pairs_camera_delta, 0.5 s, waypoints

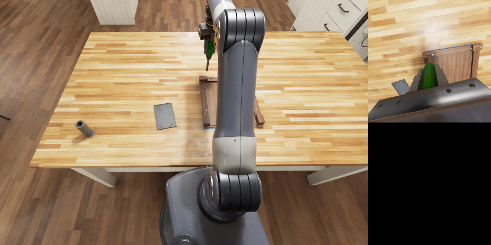R 120 -338 801, 0 51 86, 99 -14 8, 30. Base. Camera 1481, 0 -51 -86

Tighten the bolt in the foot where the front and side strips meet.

position x=+0 y=+4 z=+6 rotation rx=+0.0 ry=+0.1 rz=+0.0 grip=-30 | base forward=+0 left=+0 turn_left=+0.0
